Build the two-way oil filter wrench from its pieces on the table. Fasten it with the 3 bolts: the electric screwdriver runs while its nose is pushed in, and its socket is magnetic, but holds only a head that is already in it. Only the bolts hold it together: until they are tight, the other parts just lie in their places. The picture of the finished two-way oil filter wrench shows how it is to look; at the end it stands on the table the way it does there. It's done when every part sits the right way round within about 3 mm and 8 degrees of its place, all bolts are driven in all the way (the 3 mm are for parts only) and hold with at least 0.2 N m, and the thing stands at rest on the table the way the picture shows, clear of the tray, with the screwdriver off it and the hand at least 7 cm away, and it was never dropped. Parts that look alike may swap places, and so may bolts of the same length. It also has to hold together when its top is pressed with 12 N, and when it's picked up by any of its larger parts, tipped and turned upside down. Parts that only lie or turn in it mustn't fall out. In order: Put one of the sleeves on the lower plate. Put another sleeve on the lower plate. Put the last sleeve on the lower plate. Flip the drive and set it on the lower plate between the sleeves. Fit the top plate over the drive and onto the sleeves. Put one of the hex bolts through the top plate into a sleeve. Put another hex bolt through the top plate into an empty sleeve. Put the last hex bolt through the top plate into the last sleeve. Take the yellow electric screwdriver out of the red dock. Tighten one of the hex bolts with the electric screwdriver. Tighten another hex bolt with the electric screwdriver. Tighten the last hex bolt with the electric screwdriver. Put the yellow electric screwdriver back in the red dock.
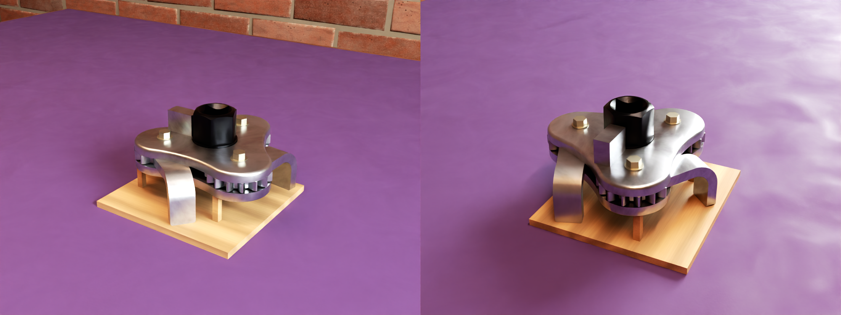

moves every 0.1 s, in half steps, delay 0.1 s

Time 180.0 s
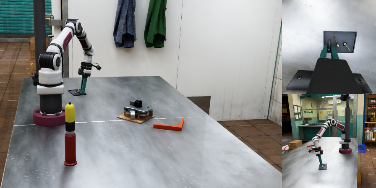C516 R424658780485599492456500590013

R508464493499502498500
R527448478499506488500
R547442461498512478500
R565450450496516472500
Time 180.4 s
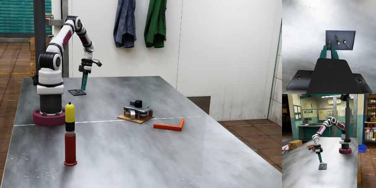C516 R427651778488599493458501591013

R571460444495518468500
R572468440494520466500
R571474438494520466500
R570476440494520464500
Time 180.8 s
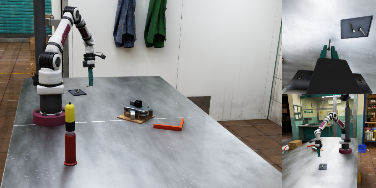C516 R441642767508599492472510595013

R571478442494520464500
R570478440494520464500
R570478438494520466500
R571478436496520466500
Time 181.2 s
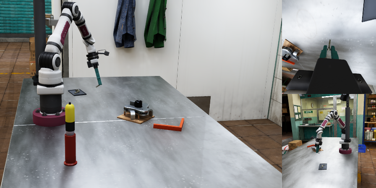C516 R456637754530594486489518598013

R570482434496520464500
R571484436496520464500
R570486438496520464500
R570486438496520464500
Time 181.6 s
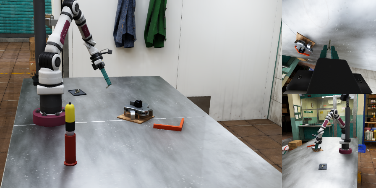C516 R471633740550584479508520598013

R570488438494520464500
R569488436494520466500
R569488436496520466500
R568490434496520464500
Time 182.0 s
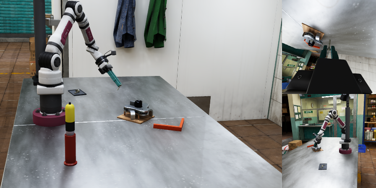C516 R486630727565569468527518595013

R568494434496520464500
R567498437496520464500
R565502437496518466500
R564508440496518466500
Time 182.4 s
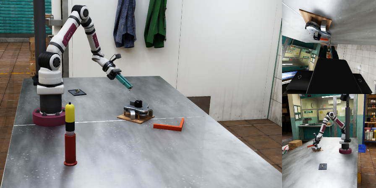C516 R500629713574551456544512589013

R559516445497518468500
R545524456499514473500
R532530466499508482500
R516532483499504490500
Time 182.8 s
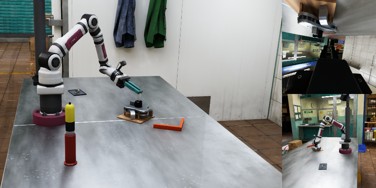C516 R513632702577534446557502582013

R505528494
R500516500
hold
hold
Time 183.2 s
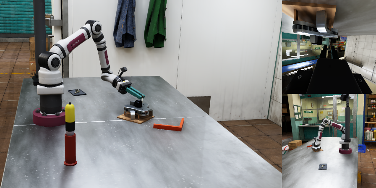C516 R515637699577530444558500581013

hold
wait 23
R504502499499500502500
R507504496498500507500
R505504494
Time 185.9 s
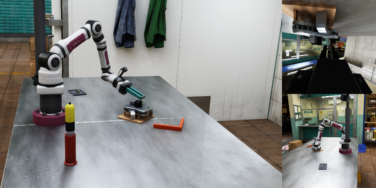C516 R515638699577531444558502581013

R503504497499500502500
R501504498
R501504498
hold
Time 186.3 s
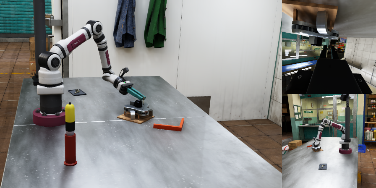C516 R516639698576532444558503581013

R502502501
R501502502
hold
hold
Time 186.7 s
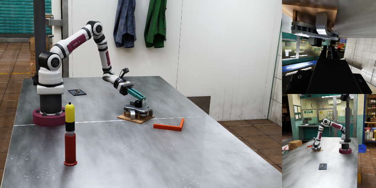C516 R516639698576532444558503581013

R498500501
hold
R499502498
hold
R500502500
hold
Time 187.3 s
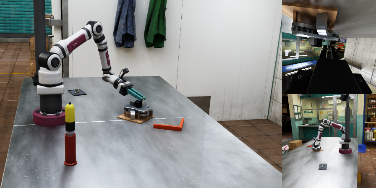C516 R516639698577532444558503581013

hold
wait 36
R501502502498500501500
R500504500498500499500
R500504500
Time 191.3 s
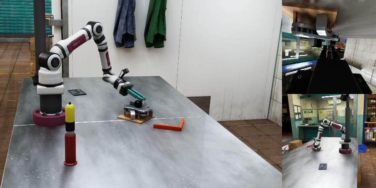C516 R516640699576531443558504581013

R500506500
R500506500
R500504500
R500504500
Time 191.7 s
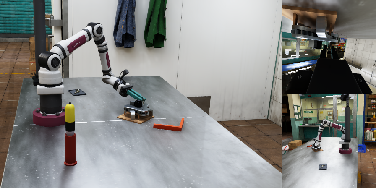C516 R516641698577531443558504581013

R500504500
R500506500
R500508500
R500510500
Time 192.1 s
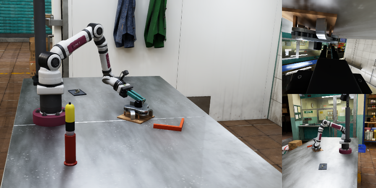C516 R516642698577531443558504581013

R500510500
hold
hold
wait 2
R500500500500500500514
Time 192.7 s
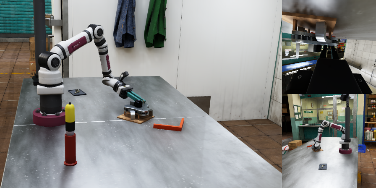C516 R516643698577531444558504581013

R500500500500500500505
hold
hold
hold
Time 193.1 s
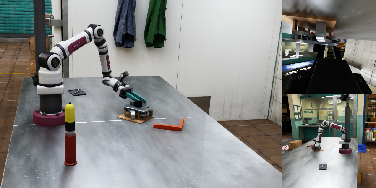C516 R516643698577531444558504581023

hold
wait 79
R500490500
R500474500
R487462512505504503500
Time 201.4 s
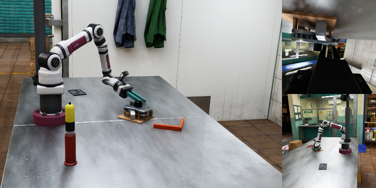C516 R516642698577531444558504581018

R465456531514512504500
R446462545521518507500
R433476555528520509500
R426488559530522510500
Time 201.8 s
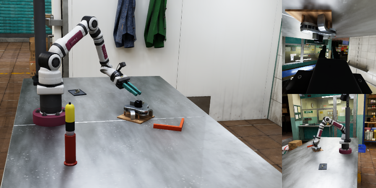C516 R507634706570540441565497576018

R426494561530522510500
R427496563530522510500
R426496567530522510500
R426500569530522510500
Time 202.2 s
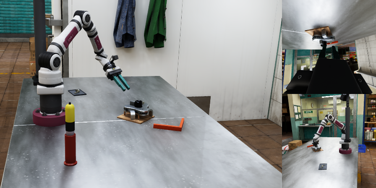C516 R492632719558557442576486563018

R428506567531524512500
R429508562531524512500
R429510562531522512500
R427510563532522511500
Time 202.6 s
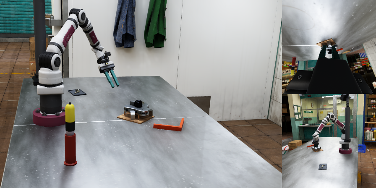C516 R476633733545573448586480546018

R425510564532522511500
R425512564530522510500
R428512567530522510500
R430512566531522512500
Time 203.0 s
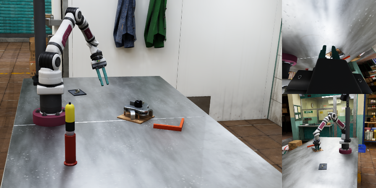C516 R460635746532586460594478527018

R430512568532522511500
R428514569532522511500
R427514571532522511500
R427514571532522511504
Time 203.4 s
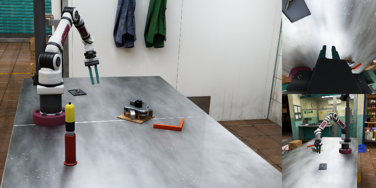C516 R446638760521595476598480507018

R427512571532522511500
R429516571532522511500
R428522573532522511500
R429528571531520512497
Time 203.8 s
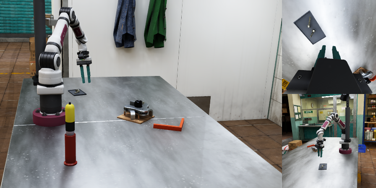C516 R430641775512599495598487488022

R434534565531520512500
R443538556528518509500
R457542544521512507500
R473540529514508506500
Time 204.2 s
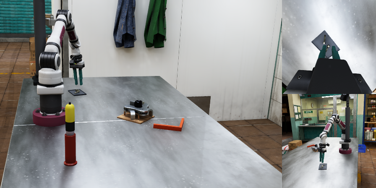C516 R417648788507599512596497473019

R487534512
R494524502
hold
hold
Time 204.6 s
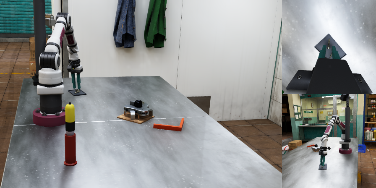C516 R415655790505599516596500471019

hold
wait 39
R501504502
R499510504
R499512502
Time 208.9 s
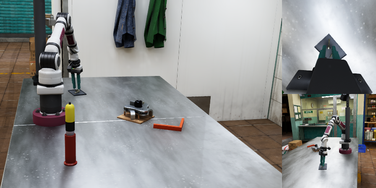C516 R415655790505598517596500471019

R498512501
R500510500
R501508502
hold
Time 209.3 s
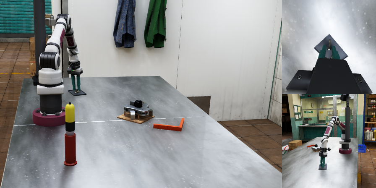C516 R415657791505599517596500471019

R500502500
R501502498500500500481
hold
R500500500
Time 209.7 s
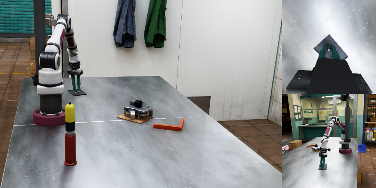C516 R415658791505598517596500471019

hold
hold
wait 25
R500494500
R499480498
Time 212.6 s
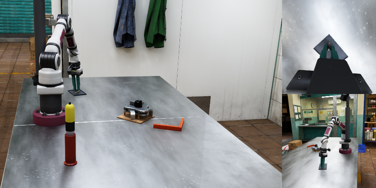C516 R415658791505598517596500471013

R503460495501502502500
R512438484500508506500
R523428471500514513500
R531432458499520519500
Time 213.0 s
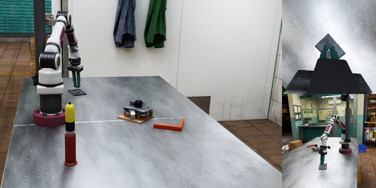C516 R416650789503598517595502468013

R539442447498524523500
R543452442497528526500
R543458440497528526500
R544464443499528525500
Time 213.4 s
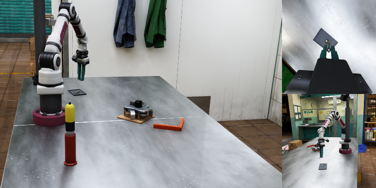C516 R424637779490598518586517453013

R545470445499528525500
R545474445497528526500
R546476445497528526500
R546478445499528525500
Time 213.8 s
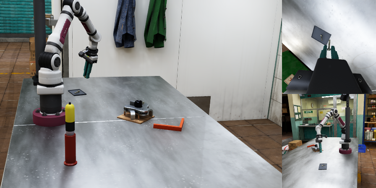C516 R433630767476595522570532437013

R545478445498528523500
R543480446498526523500
R543482448499526525500
R545486447499528525500
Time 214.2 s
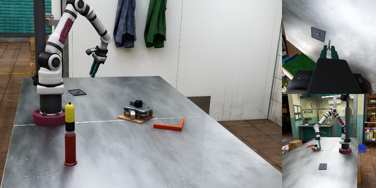C516 R442625755465589528549544425013

R547488447497528526500
R545488447497528526500
R545488447499528525500
R546490449499528525500
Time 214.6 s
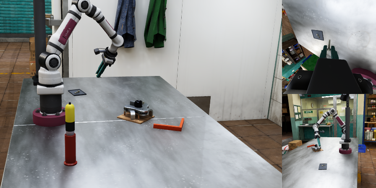C516 R452622744455581537524550417013

R544490450499526525500
R544492450499526525500
R546494449499528525500
R547494447499528525500
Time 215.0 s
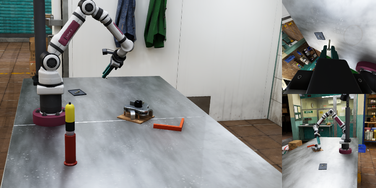C516 R461619733449572547497553415013

R548496444499528525500
R548496444499528525500
R550496448501528525500
R550496448501528525500
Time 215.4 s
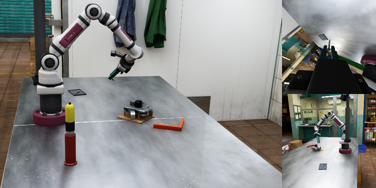C516 R471618722447562558470550419013

R549496446499528525500
R551500446499528525500
R553504447499528525500
R553506447499528525500
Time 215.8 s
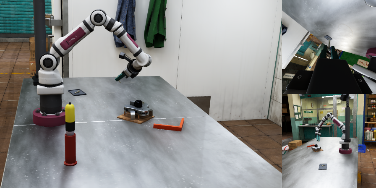C516 R482617711449552569445542428013

R553506447501528525500
R551510448501528525500
R550512448499528525500
R550514448499530525500
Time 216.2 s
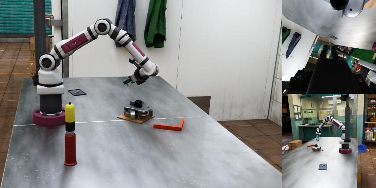C516 R493618699455543578425530441013

R551516448501530525500
R551522448501530525500
R551530448499528525500
R550540450498528523500
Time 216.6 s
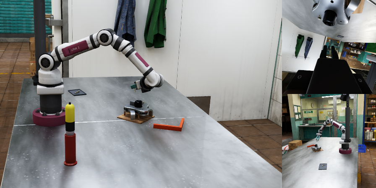C516 R504621688465535587411515458013

R543550456500526521500
R532554468500518515500
R521554479500512508500
R510544491
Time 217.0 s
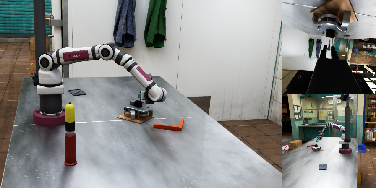C516 R513630679474530592404500473013

R503532497
hold
R500506500498500501500
hold
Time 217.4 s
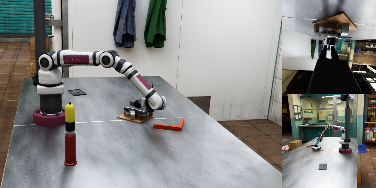C516 R514637678476530592403499475013

R500500500
hold
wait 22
R499502504498500499500
R498504509
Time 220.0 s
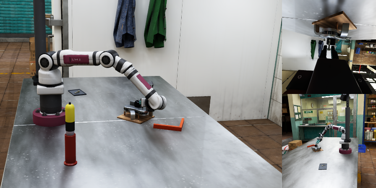C516 R514637678476531592403499475013

R500504508498500499500
R501506504
R501506502
R500504500
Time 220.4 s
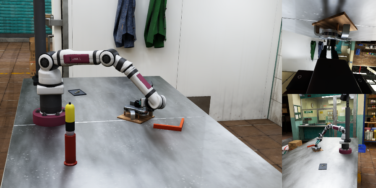C516 R514638680476532592403499475013

R500502500
R498502501
R498502501
hold
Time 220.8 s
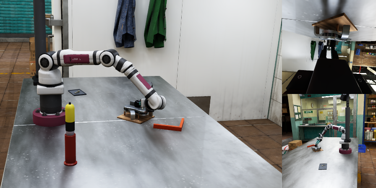C516 R514639680477532592403500476013

R499502498500500500500
hold
R500502500
R501502502
hold
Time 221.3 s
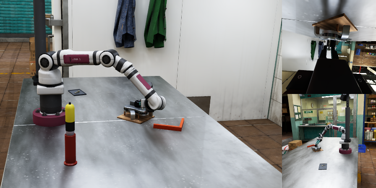C516 R514639680477532592403500476013

R498500501
hold
hold
hold
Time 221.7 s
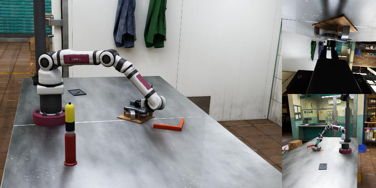C516 R514639680477533592403500476013

hold
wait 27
R500502500
R500504500
R500506500
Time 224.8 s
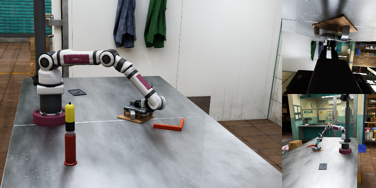C516 R514639680477532592403500476013

R500506500
R500506500
R500506500
hold
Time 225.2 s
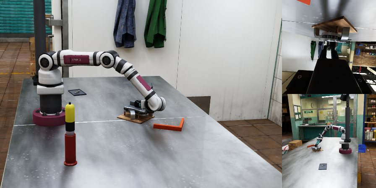C516 R514641680477532592403500476013

R500504500
R500504500
R500506500
R500508500
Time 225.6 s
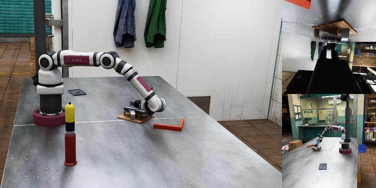C516 R514642680477532592403500476013

R500508500
R501506502
hold
hold
